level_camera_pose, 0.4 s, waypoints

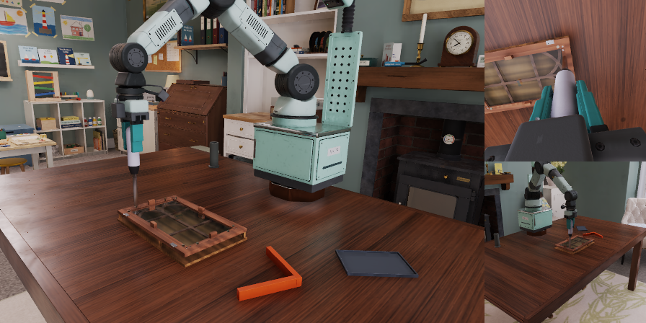R -283 190 875, 0 100 0, -71 0 71, 31. Camera 395, 1 25 97, 100 -3 0
R429547469500600500429500571031

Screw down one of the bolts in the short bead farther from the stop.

R429549469500600500429500571000
